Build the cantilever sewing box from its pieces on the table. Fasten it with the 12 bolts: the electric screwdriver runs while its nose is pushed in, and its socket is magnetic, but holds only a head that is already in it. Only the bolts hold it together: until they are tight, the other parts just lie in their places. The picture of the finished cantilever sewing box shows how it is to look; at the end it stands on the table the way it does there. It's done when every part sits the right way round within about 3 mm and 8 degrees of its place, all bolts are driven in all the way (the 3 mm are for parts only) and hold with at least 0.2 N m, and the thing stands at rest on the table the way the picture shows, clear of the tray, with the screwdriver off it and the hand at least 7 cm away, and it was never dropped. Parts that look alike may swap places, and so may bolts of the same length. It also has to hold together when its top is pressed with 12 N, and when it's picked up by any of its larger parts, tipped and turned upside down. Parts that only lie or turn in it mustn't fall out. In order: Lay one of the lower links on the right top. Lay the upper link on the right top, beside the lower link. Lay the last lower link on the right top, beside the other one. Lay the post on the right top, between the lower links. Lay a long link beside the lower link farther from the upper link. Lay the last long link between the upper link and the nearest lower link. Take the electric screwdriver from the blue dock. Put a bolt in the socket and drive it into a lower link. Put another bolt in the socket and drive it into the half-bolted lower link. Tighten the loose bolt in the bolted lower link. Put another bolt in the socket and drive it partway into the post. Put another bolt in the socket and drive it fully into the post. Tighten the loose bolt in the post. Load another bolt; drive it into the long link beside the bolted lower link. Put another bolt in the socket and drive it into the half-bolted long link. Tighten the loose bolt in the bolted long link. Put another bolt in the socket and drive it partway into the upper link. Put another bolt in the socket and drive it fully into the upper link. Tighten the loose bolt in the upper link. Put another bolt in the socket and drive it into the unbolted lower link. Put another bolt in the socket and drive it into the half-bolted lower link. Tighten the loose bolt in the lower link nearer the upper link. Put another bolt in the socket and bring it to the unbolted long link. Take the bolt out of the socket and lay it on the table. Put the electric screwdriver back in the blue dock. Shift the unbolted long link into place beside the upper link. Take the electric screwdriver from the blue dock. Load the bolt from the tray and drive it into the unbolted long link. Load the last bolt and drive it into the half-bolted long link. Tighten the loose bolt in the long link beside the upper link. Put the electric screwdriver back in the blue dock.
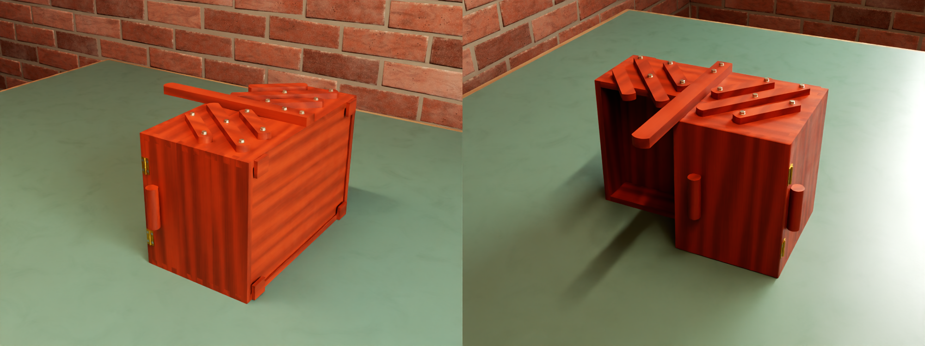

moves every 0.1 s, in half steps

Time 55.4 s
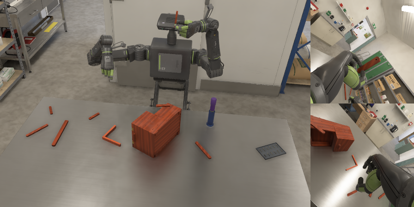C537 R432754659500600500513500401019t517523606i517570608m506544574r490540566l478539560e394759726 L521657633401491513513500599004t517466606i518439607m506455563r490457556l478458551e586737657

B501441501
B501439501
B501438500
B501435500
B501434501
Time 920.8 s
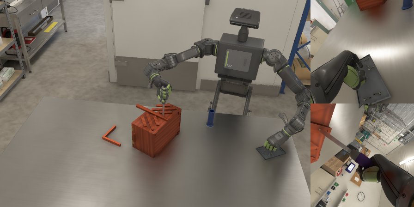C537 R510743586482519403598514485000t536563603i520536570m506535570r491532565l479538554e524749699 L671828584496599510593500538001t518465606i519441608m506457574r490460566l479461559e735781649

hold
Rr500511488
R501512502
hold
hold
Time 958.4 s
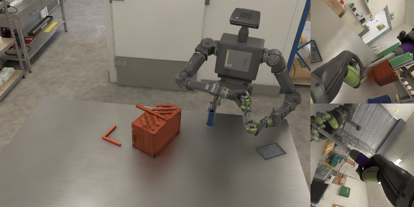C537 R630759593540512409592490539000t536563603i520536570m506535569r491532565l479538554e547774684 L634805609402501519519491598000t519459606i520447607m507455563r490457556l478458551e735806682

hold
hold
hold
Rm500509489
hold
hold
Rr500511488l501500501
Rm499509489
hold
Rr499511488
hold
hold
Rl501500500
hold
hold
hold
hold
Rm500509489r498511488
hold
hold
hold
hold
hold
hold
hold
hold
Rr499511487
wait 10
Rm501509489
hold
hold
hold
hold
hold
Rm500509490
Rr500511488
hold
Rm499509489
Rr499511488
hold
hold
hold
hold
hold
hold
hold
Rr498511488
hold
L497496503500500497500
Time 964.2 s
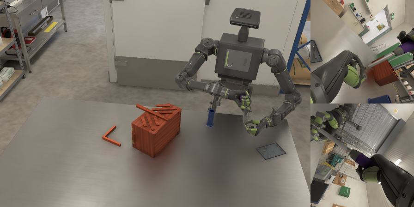C537 R630759593540512409592490539000t536563603i520536570m505535569r491532564l479538555e547774684 L634805609402501519519491598000t519459606i520447607m507455563r490457556l478458551e735806682

L495492504500500490500
L495490504500500487500
L497490503500500490500
L497492503
L500494503
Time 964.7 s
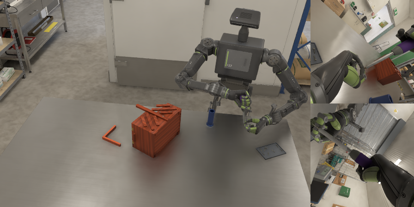C537 R630759593540512409592490539000t536563603i520536570m505535569r491532564l479538555e547774684 L634803610402508519518489598000t519459606i520447607m507455563r490457556l478458551e740800676

Rm500509489r499511488 L500494503
hold
L497494503
L497492503
Rl500501500 L497490503
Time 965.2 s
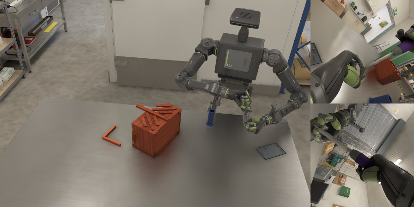C537 R630759593540512409592490539000t536563603i520536570m505535569r491532564l479538555e547774684 L634803610402509519518489598000t518459606i520447607m507455563r490457556l478458551e741799676

R500500503
hold
Rm501509490l501500500
hold
hold
hold
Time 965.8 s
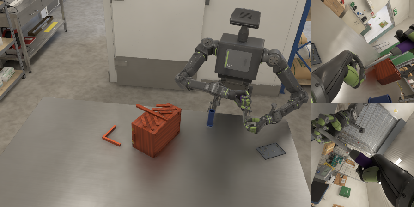C537 R630759593540512409592490539000t536563603i520536570m506535569r491532564l479538554e547774684 L633802610402508519518489598000t518459606i520447607m507455563r490457556l478458551e741799675

hold
Rl501499500 Lt503489493
Rm500509489r500511488
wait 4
Rm499509490r499511488
hold
hold
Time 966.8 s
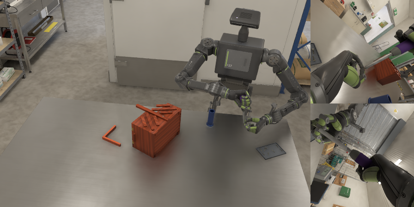C537 R630759593540512409592490539000t536563603i520536570m505535569r491532564l479538554e547774684 L633802610402508519518489598000t518459606i520447607m507455563r490457556l478458551e741799675

Li501511492
Rl500501500
hold
hold
Rl501500500
Rr498511488
Rm500509489
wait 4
Rr499511488l500499500
hold
Rm501509489
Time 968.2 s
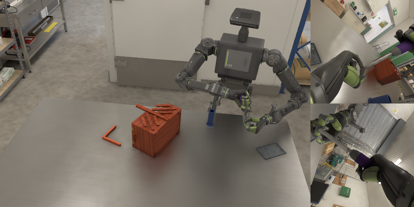C537 R630759593540512409592490539000t536563603i520536570m505535569r491532564l479538554e547774684 L633802610402508519518489598000t518459606i520447607m507455563r490457556l478458551e741799675

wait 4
Rr500511488
hold
Rm500509490 Lt503489493
Rl501501500
hold
hold
Rr499511488
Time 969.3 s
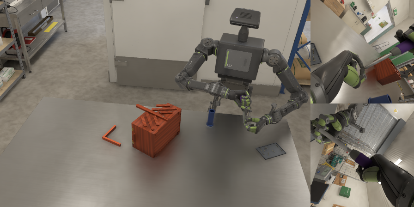C537 R630759593540512409592490539000t536563603i520536570m506535569r491532564l479538554e547774684 L633802610402508519518489598000t519459606i520447607m507455563r490457556l478458551e741799675

hold
Rm499509490
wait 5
Rr498511488
Rm500509489
hold
hold
Rl500499500
hold
Rr499511488l501500500
hold
Rm501509489
hold
hold
hold
hold
Rr500511488
hold
hold
Rm500509490
hold
hold
hold
Rr499511488l500500501
Rm499509489
hold
hold
L497494503
Rl501500500 L497492503
Rr498511487 L495490504
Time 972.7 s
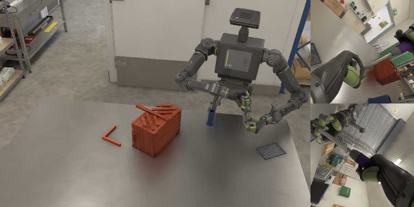C537 R630759593540512409592490539000t536563603i520536570m505535569r491532565l479538555e547774684 L633802610402508519518489598000t519459606i520447607m507455563r490457556l478458551e741799675

L495490504
L497490503
Rl501501499 L497488503e502492490
Rm500509490 L496488501
Rl500500499 L496488501
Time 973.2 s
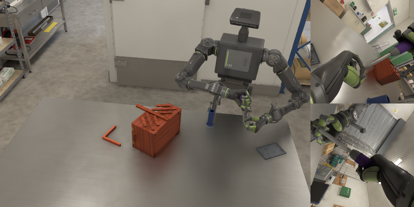C537 R630759593540513409592490539000t536563603i520536570m505535569r490532564l479538555e546773684 L633801610402508519518489598000t518459606i520447607m507455563r490457556l478458551e742797674

Rr499511488 L497488503
hold
Rm501509489l501500500
hold
Rr500511488
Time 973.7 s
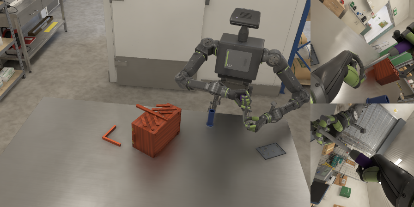C537 R630759593540513409592490539000t535563603i520536570m506535569r490532564l479538554e546773684 L632800610402508519518489598000t518459605i520447607m507455563r490457556l478458551e742797673

hold
hold
L498498501
L501504502
Rl501500501 L503506500
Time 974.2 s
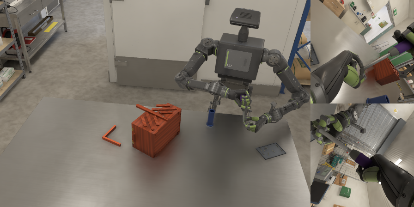C537 R630759593540513409592490539000t535563603i520536570m506535569r491532564l479538554e546773684 L632800610402508519518489598000t518459605i520447607m507455563r490457556l478458551e741797674

L501504502
L500502500
Rm500509490r499511488 L500502500
L501500502
hold
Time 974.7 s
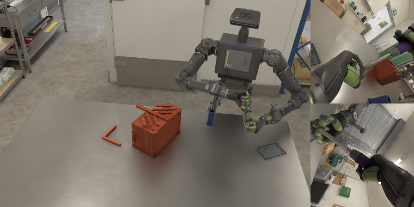C537 R630760593540512409592490539000t536563603i520536570m506535569r491532564l479538555e547774684 L633802610402508519518489598000t518459605i520447607m507455563r490457556l478458551e741798675

hold
hold
Lt504489493i501511492
Rm499509489
hold
Li502510493
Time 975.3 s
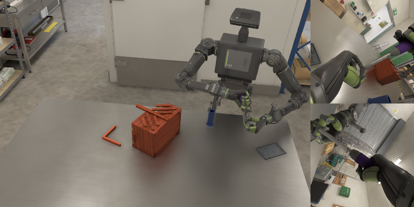C537 R631759593540512409592490539000t536563603i520536570m505535569r491532565l479538555e547774684 L633802610402508519518489598000t519459605i519447607m507455563r490457556l478458551e741798675

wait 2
Rr498511488
hold
Rl500501500
Rm500509489
Lt502489494
Rr499511488
